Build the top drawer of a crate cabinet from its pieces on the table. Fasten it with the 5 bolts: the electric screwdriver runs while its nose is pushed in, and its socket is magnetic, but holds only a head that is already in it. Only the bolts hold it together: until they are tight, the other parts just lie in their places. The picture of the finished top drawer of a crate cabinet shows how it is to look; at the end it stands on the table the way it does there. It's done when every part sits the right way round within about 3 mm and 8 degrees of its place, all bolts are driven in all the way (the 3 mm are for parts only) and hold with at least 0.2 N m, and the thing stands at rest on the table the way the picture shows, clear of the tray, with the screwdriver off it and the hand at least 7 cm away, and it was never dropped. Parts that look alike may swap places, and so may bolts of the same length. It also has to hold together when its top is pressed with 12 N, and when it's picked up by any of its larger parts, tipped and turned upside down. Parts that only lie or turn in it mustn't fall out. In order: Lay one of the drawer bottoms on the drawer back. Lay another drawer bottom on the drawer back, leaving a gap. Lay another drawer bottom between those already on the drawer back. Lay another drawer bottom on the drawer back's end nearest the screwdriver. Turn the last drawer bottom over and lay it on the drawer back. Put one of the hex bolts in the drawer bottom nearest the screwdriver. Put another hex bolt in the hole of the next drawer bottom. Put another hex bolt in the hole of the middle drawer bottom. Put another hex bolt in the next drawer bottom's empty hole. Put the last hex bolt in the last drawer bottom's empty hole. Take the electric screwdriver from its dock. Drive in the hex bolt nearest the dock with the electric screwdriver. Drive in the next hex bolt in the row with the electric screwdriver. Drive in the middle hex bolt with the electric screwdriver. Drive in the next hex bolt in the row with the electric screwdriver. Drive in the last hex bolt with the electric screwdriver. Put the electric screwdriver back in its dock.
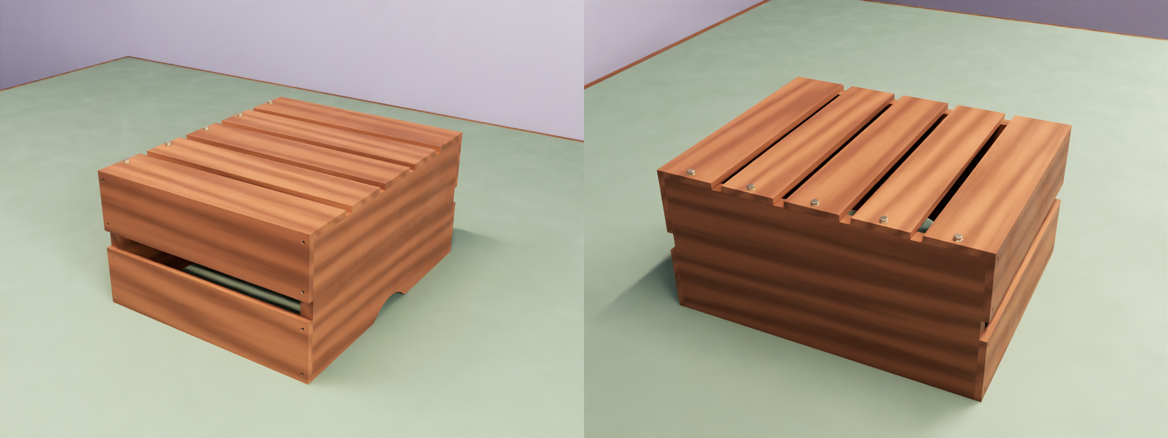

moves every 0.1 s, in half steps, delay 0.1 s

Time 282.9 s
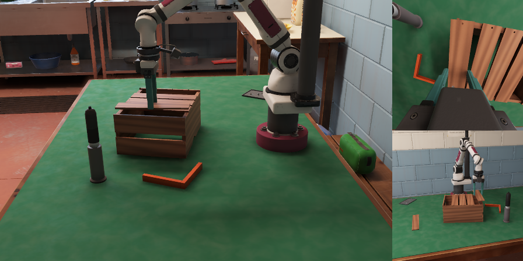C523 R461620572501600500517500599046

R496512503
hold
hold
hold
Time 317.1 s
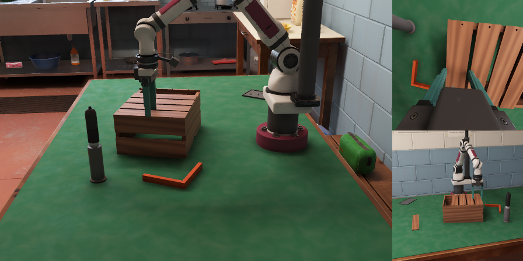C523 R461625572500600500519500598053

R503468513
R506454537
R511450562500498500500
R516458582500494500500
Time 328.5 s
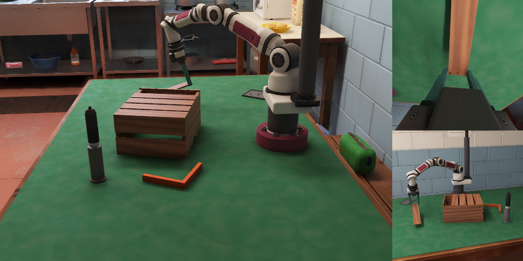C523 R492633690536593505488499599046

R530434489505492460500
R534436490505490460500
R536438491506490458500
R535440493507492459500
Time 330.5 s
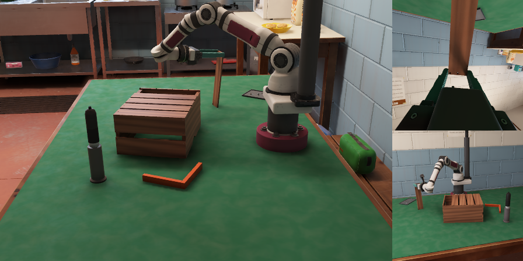C523 R523605684592510537463499593046

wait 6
R498502499
R489504495499500502500
R474504489498500504500
R449508481495500509500
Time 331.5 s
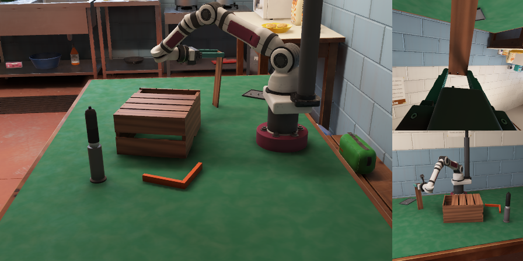C523 R522605683592510537463499593046

R426512474494500517500
R418518467491500527500
R421522469487500534500
R427524472485500537500
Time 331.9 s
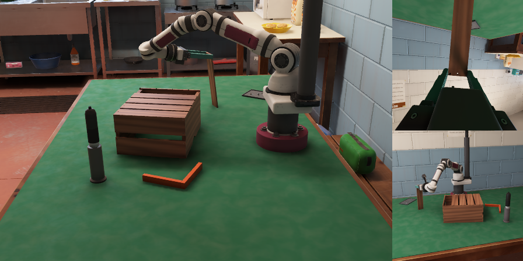C523 R507606677590523536463499593047

R431526472485500537500
R435530474485500537500
R434532475485500539500
R434536475485500539500
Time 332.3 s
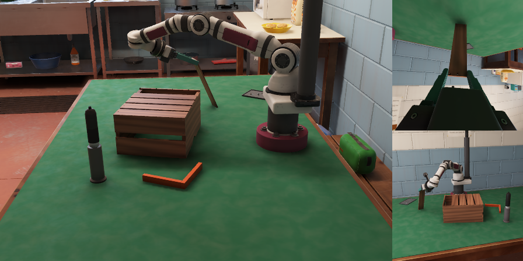C523 R494612672581549533463499593046

R434542475485500537500
R438548477485500537500
R442552477485500539500
R447554480485500539500
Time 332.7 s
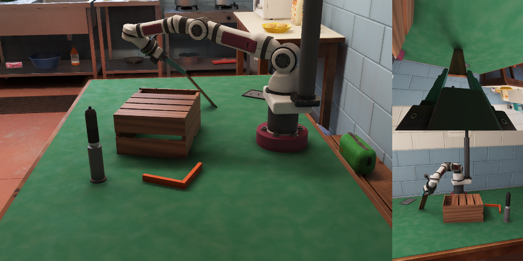C523 R481621667566570527463499593046

R453556483485500539500
R455560486484500541500
R457564487484500541500
R462566490484500541500
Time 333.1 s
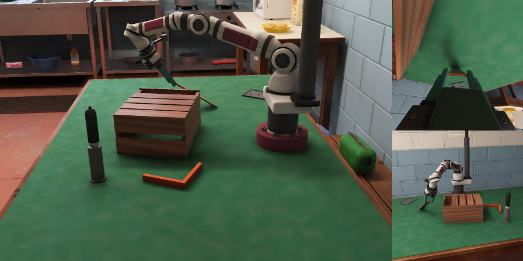C523 R472632663546587519463500593046

R467568490485500539500
R472570493485500539500
R478570495485500539500
R487568495485500537500
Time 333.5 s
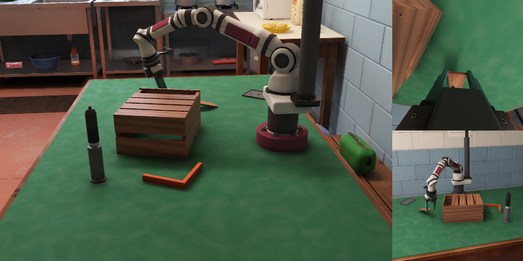C523 R467647662523597509463501593046

R494562495487502534500
R497546496491502527500
R498530499495500518500
R500514500497500510500
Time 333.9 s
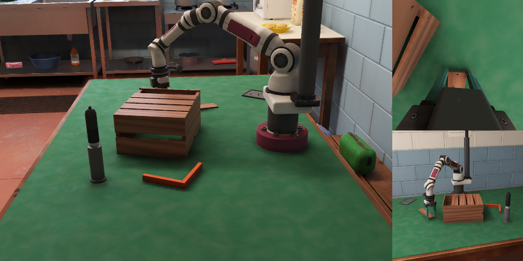C523 R465658661503600501463500593046

R500504500498500504515
R500500500500500500514
hold
hold
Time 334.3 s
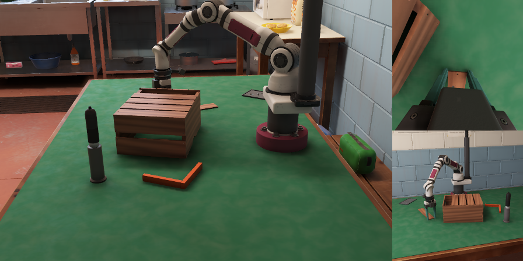C523 R465660661500600500463500593060

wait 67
R502498501
R510494503
R523490507
R545488518
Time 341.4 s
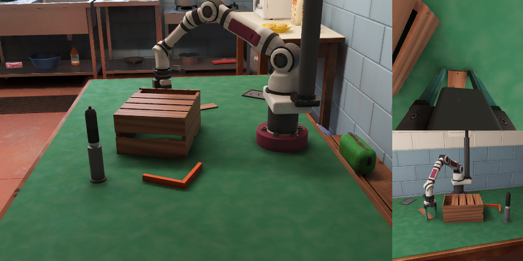C523 R467659661500600500463500593060

R563488530
R577496534
R579502534
R571506527
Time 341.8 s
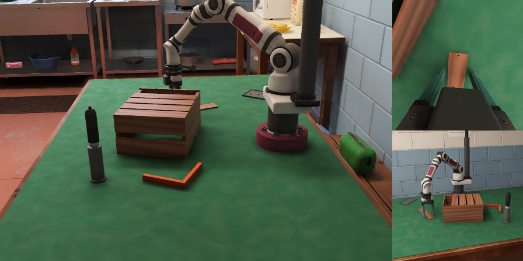C523 R480657667500600500463500593060

R556508522
R537508515
R523508507
hold
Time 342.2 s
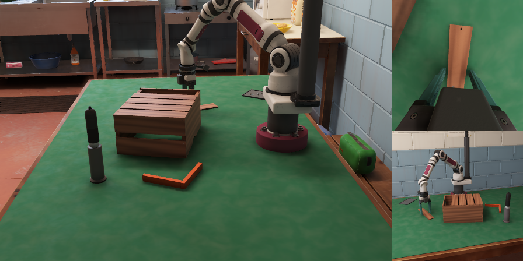C523 R490659671500600500463500593060

hold
hold
hold
R500502500
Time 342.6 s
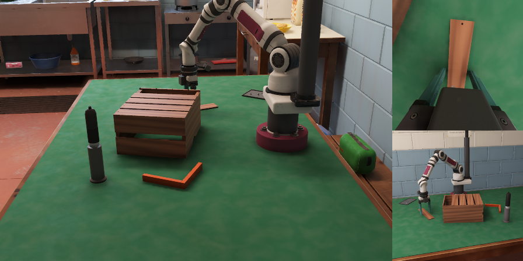C523 R491659671500600500463500593060

hold
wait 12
R500498500
R501498498500500500478
R501498498
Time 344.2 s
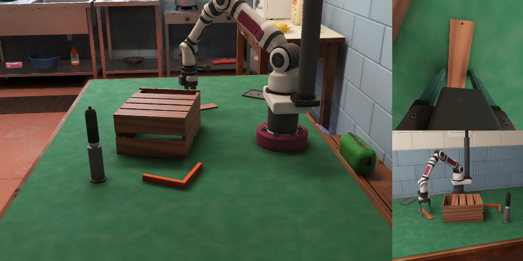C523 R491659671500600500463500593060

hold
hold
hold
hold
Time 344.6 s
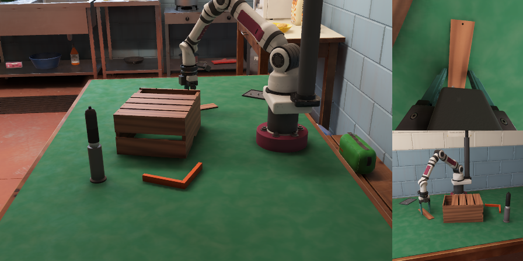C523 R491659671500600500463500593046

hold
hold
hold
R500500500500500500490
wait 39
R500498500
R500486500
R499470497500502500500
R494446486500514500500
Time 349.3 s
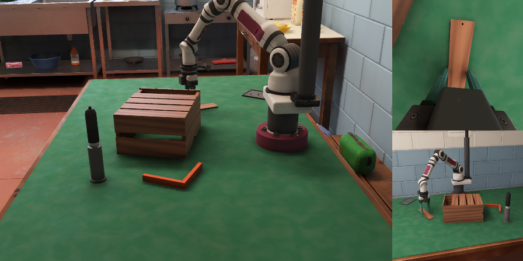C523 R491657671500600500463500593046

R486428470500528500500
R482418452498538499500
R476414441497544501500
R469416433497542501500
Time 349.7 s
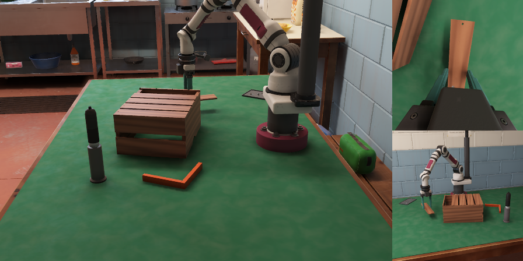C523 R488642664500600501483499598046

R466418426496538498500
R461426422496532498500
R458432416497528501500
R457442413497520501500
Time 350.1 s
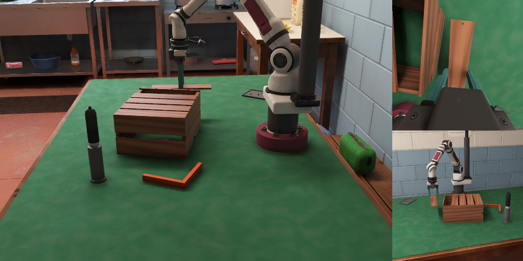C523 R481626649501600501509499600046

R458454414497516501500
R461480417497510501500
R468502426
R482520452497502501500
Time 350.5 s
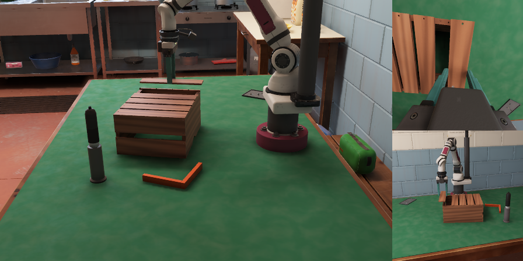C523 R473619632501600501518499598046

R490526479
R498518495
hold
R500500500
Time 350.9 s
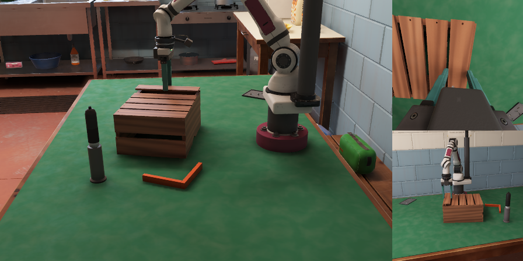C523 R471623627500600500519500598046

hold
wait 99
R500504500
R500508500
R500510500
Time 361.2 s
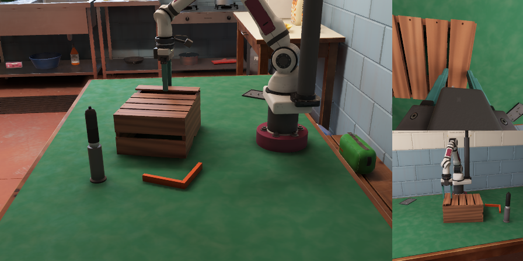C523 R471623627500600500519500598046

R500510500
R499508502
R499508502
hold
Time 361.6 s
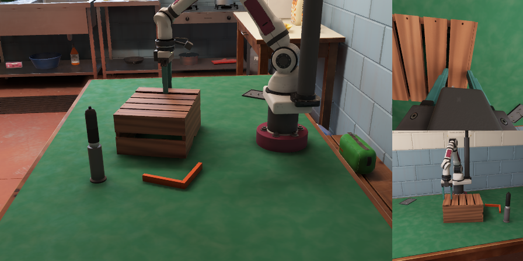C523 R471625628500600500519500598046

R500502500501500498514
R500502500500500500507
R500502500500500500500
hold
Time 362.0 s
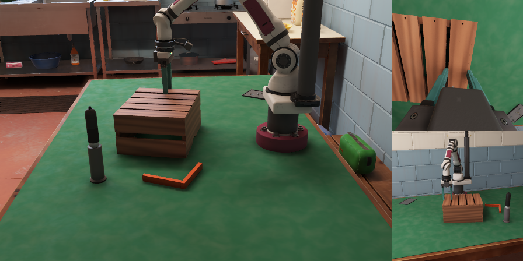C523 R471625628500600500519500598053

hold
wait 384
R500496500
R502484501
R513472509500502500500
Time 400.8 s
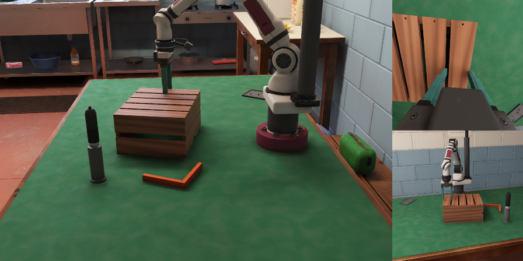C523 R471625628501600500519500598053

R533466523500508500500
R556472540499514502500
R576486554499518502500
R585496561502518501462
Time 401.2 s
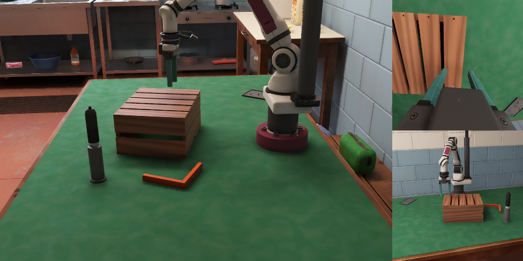C523 R479619633499600500526500597053

R586502564502520501500
R585506563502520501500
R585508561501520498500
R586510560501520498500
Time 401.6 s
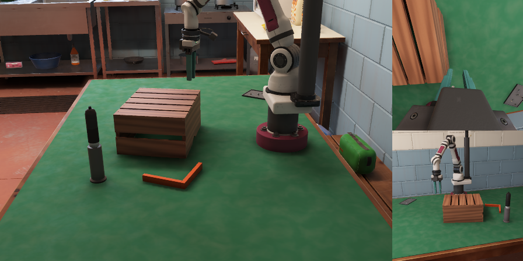C523 R497620646497600500539501592015

R586514560503520499500
R585518559503520499500
R584520556503518499500
R584522556503520499500
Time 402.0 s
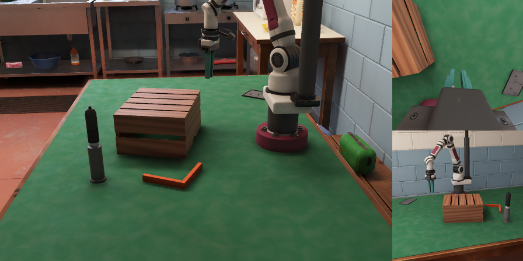C523 R514623659496600501551501586015

R585522559503520499500
R585524561504520500500
R586530564504520500500
R591536564503520499500
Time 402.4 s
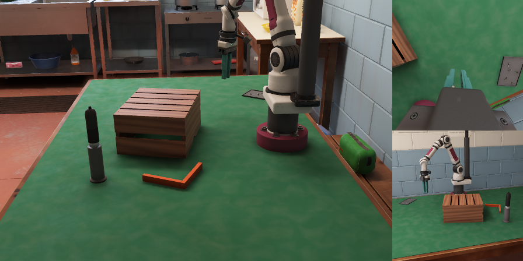C523 R531627671495600503563501578015

R592540562503520499500
R591540560503520499500
R586538560503520499500
R584538560505520498500
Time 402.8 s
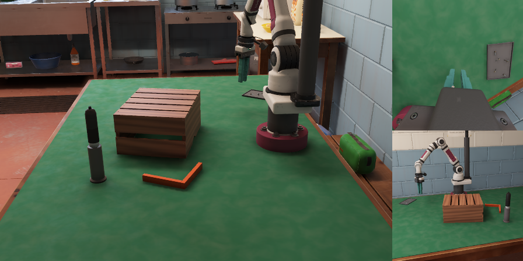C523 R549635683494600504573502568015

R585542559505520498500
R586546557503520499500
R586544557503520499500
R577546552504518500500
